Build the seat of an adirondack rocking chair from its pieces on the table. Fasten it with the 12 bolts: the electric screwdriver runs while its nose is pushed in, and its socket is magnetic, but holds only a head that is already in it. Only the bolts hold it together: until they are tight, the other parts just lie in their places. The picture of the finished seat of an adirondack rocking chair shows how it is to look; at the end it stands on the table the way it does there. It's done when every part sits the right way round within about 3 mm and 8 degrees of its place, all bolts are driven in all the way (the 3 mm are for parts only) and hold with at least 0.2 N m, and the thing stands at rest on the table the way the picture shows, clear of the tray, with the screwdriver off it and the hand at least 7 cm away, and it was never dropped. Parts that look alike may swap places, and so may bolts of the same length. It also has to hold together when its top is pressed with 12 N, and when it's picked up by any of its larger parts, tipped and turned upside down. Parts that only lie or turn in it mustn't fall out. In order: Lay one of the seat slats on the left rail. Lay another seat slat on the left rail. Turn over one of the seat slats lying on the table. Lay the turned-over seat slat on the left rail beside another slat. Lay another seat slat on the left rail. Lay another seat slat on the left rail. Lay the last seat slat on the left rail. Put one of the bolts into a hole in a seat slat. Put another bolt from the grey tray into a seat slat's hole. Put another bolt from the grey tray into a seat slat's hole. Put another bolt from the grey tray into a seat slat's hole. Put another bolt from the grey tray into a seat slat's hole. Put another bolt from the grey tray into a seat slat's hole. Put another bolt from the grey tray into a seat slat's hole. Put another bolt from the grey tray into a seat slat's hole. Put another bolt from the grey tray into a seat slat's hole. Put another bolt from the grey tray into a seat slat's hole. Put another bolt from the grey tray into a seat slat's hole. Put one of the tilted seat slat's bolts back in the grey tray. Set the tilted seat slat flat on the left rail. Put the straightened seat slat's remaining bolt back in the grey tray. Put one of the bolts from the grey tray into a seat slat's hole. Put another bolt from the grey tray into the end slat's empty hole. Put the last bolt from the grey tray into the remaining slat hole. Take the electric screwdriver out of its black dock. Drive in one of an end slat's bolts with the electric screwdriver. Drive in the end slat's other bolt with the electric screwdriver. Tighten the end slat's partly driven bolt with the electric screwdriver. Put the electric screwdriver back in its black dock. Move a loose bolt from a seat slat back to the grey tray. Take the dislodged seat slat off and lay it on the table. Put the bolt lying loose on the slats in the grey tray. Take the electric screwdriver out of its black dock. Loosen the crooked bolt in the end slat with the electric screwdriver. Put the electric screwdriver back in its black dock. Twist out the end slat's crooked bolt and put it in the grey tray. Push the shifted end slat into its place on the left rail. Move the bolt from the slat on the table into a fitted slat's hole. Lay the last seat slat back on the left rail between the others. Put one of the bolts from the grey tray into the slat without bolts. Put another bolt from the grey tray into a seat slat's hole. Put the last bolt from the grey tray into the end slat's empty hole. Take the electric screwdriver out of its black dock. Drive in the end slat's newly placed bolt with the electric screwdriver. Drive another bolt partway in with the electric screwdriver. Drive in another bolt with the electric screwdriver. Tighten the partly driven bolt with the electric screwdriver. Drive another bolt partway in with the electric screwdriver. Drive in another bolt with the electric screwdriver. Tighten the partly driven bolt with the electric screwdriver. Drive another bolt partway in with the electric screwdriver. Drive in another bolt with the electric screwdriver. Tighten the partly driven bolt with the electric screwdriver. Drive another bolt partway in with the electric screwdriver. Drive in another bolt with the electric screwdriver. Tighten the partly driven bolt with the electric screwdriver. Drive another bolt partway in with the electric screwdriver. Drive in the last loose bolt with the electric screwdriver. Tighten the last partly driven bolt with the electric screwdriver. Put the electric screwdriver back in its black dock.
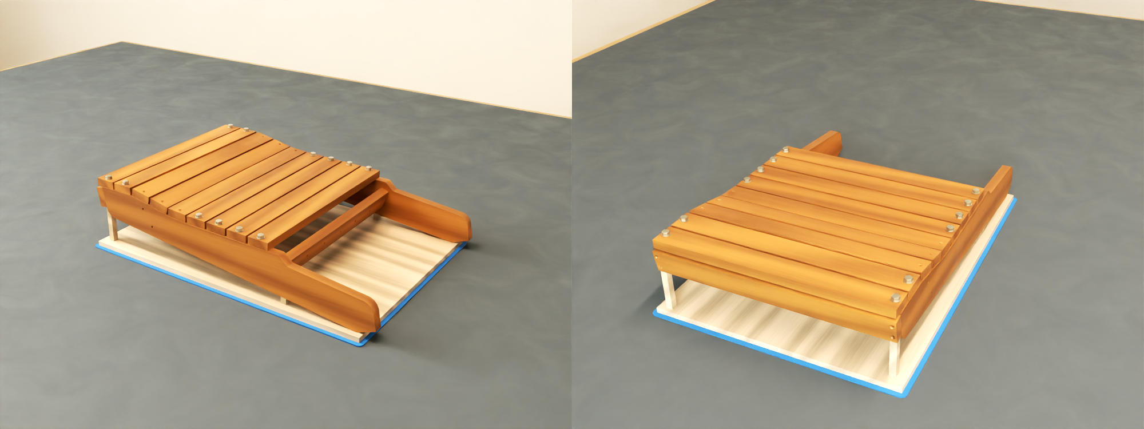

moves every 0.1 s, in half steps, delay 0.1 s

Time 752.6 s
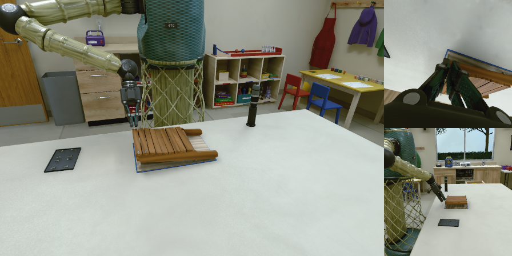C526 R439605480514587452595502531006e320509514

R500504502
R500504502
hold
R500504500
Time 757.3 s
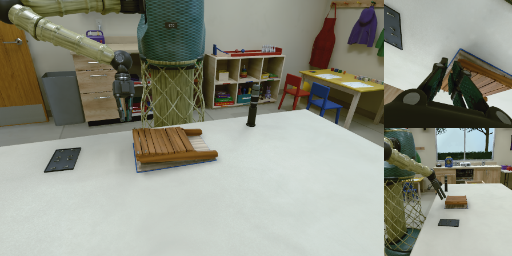C526 R430597475507590457588514544013e317498515

R427516456519454545495
R429514456521454543500
R427514454523454541500e521460477
R427516454527454540500
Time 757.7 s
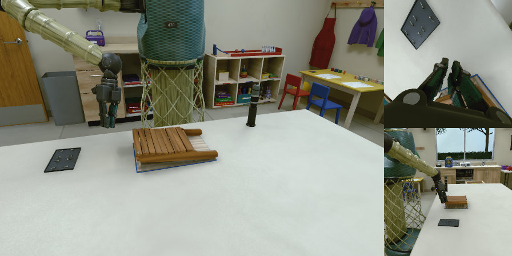C526 R415600465491594468561531573012e319487512

R427516456528454538500
R425516457530454536500e530470472
R425514457532454534500
R425514457536454532500
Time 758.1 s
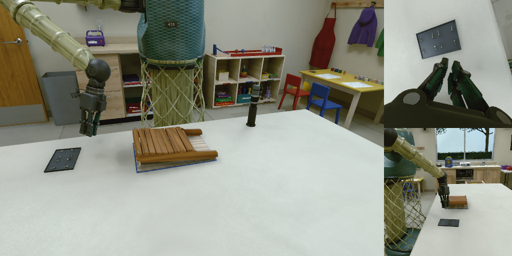C526 R399604456474594481523526594012e324479507

R431520458536458528500e538488466
R440536464532464524500
R456544477521476517500
R477542487510488507500
